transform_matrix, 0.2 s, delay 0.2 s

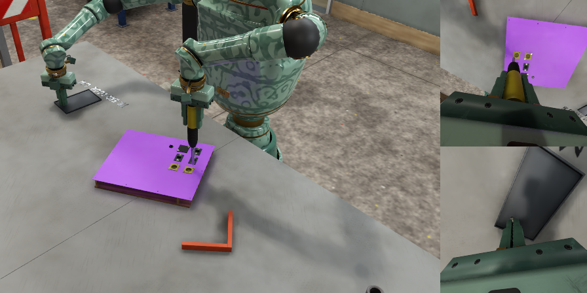R 512 -477 15, 0 0 -100, -59 81 0, 2. L 424 141 211, -1 0 -100, 40 -91 -1, 30. Base. Camera 1139 922 972, -57 -53 -63, -71 71 4
right matrix: -0.807 -0.590 -0.001 0.512 -0.590 0.807 -0.002 -0.477 0.002 -0.001 -1.000 0.015; gripper: 0.002
left matrix: 0.914 0.405 -0.010 0.424 0.405 -0.914 0.004 0.141 -0.007 -0.008 -1.000 0.211; gripper: 0.030
base: 0.000 0.000 0.000

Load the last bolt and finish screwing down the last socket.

right gripper: 0.000
left matrix: 0.914 0.405 -0.010 0.421 0.405 -0.914 0.005 0.141 -0.007 -0.008 -1.000 0.204; gripper: 0.020
